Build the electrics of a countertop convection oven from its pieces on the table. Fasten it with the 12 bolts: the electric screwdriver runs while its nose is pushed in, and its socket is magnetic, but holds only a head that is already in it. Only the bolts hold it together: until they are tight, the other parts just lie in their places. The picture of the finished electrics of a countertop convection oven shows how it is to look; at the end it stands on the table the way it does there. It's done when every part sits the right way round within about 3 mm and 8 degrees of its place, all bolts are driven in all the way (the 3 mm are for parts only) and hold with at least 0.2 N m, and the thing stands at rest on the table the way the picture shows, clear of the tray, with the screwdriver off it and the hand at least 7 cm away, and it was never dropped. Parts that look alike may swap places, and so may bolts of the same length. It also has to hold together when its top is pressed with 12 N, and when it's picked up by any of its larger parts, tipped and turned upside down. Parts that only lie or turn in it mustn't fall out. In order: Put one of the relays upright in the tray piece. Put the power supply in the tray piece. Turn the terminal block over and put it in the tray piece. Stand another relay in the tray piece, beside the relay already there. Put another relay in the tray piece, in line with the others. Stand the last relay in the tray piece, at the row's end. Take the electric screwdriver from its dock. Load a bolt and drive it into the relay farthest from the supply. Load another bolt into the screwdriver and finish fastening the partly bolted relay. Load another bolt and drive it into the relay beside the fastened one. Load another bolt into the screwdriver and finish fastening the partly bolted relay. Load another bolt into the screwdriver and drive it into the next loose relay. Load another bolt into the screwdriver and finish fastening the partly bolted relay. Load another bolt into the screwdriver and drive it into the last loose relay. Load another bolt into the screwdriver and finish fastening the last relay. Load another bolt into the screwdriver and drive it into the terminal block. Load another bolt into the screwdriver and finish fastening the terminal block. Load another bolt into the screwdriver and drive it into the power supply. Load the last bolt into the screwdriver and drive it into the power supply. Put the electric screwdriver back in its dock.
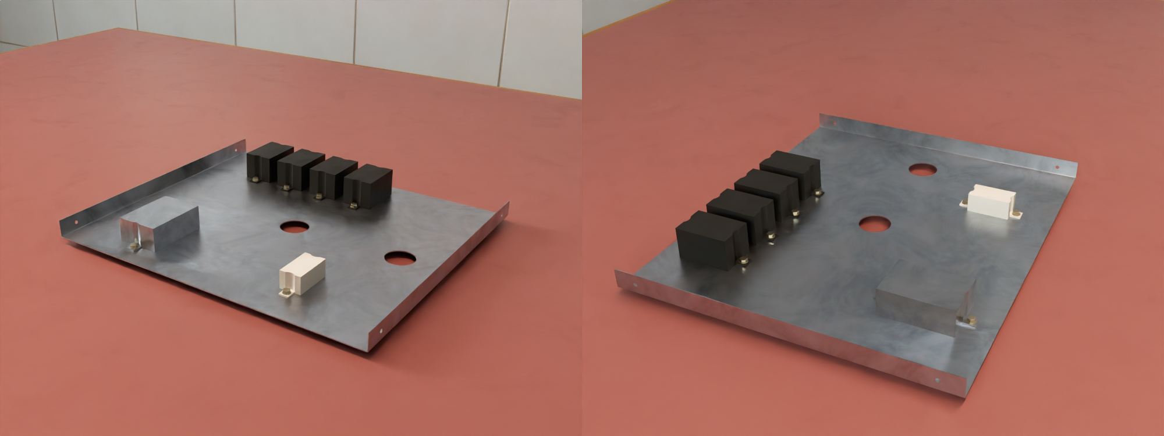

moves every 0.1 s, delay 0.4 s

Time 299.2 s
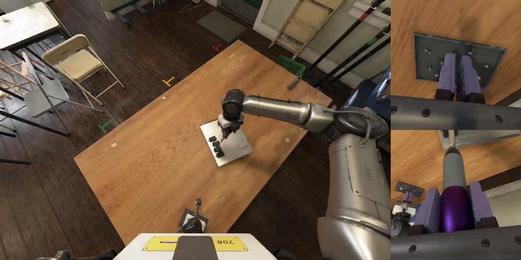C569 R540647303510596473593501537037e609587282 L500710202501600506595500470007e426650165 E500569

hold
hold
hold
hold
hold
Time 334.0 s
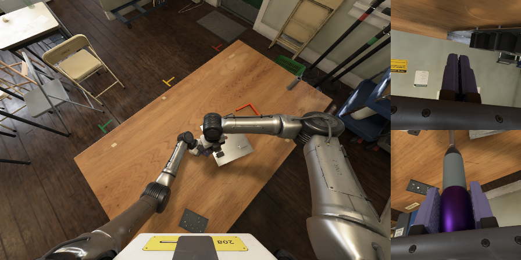C569 R521656284511596473593500537037e596598285 L519705286572555458551500586001e459655232 E500569

hold
hold
hold
hold
hold
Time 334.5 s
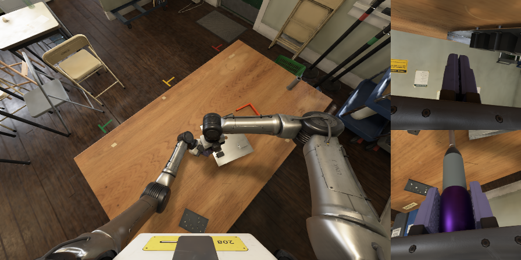C569 R522656284511596473593500537037e596598285 L519705286572555458551500586001e459655232 E500569

hold
R500499500500500501500
hold
hold
hold
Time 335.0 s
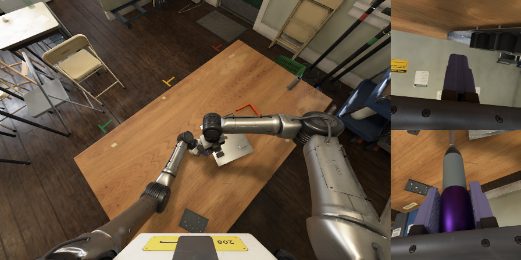C569 R522656284511596473593500537036e596598285 L519705286572555458551500586000e459655232 E500569

hold
hold
hold
hold
hold
